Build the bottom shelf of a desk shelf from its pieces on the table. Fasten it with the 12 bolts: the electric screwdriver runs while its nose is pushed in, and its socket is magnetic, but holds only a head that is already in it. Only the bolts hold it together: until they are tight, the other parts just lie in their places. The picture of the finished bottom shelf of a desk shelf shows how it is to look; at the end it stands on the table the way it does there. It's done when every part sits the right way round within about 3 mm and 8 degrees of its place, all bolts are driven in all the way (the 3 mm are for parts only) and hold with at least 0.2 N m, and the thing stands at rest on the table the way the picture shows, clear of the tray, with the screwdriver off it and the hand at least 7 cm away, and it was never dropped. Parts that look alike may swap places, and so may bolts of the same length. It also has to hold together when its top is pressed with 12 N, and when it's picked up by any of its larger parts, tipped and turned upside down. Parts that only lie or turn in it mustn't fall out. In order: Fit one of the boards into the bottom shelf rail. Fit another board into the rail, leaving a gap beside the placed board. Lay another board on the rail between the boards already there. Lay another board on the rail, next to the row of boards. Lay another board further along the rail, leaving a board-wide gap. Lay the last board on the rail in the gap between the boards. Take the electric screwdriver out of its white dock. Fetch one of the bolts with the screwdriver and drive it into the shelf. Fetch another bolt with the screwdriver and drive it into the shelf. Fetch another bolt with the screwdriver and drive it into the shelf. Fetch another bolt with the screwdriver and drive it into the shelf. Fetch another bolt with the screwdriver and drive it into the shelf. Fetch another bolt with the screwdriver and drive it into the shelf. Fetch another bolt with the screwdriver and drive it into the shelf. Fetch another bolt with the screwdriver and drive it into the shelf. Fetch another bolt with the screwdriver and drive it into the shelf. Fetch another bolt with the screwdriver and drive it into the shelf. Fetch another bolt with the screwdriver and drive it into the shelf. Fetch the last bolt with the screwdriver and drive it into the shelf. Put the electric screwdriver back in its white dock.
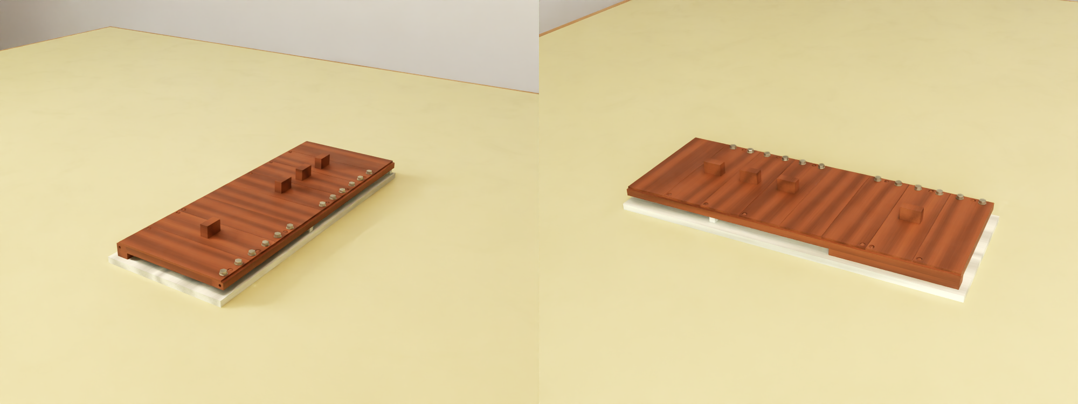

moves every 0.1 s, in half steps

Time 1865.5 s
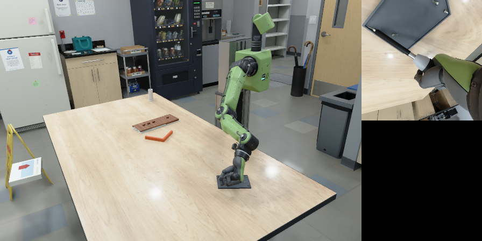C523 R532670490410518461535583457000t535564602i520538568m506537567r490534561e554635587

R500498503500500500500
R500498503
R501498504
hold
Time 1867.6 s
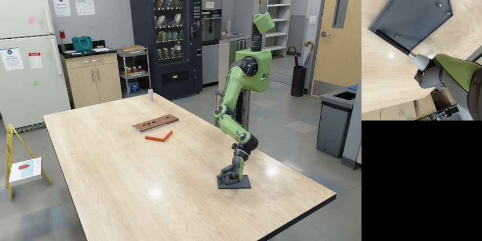C523 R531670492409517463534583456000t535564602i520538568m505537567r491534561e552636588

R501498502
hold
R501498502r499510493
R501498502
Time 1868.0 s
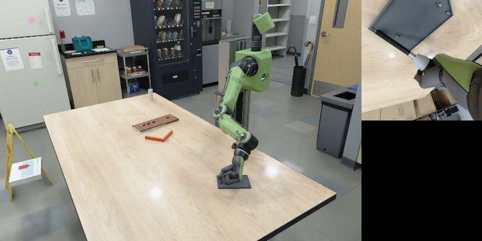C523 R531670492409517463533583456000t535564602i520538568m506537567r491534561e551636588

R501498502
R501498502m500509490
R501498502
R501498502503498500500
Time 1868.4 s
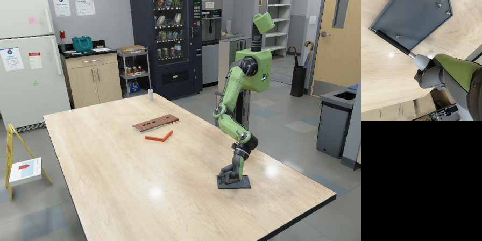C523 R531670492409517463533583455000t535564602i520538568m506537567r491534561e551636589

R502500499
R503500498m499509491
R505500494502498499500
R504498492
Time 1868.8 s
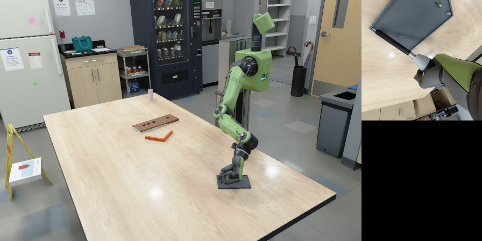C523 R531670492409517463533583456000t535564602i520538568m505537567r490534561e551636588

R504496492502498499500
R505496494
R507494492500498497500
R507494492
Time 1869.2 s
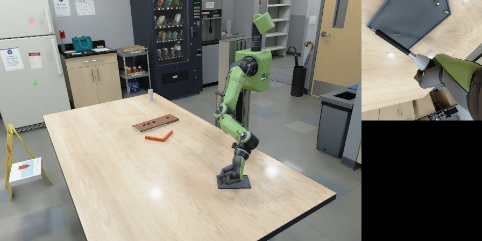C523 R531669491409518462534583457000t535564602i520538568m505537567r490534561e552635587

R505492494
hold
R503496498
hold
hold
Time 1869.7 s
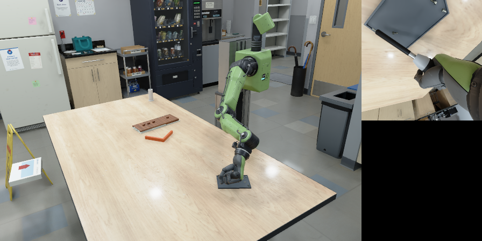C523 R532668490409518462535583457000t535564602i520538568m505537567r490534561e553635587

hold
R502498499m500509492
hold
Ri501506490
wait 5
Rr499509492
hold
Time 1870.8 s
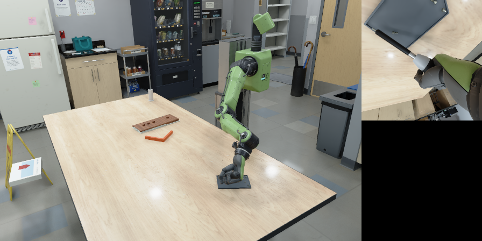C523 R532668490409518462534583457000t535564602i520538568m505537567r490534561e553635587

hold
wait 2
Rm501509492
hold
hold
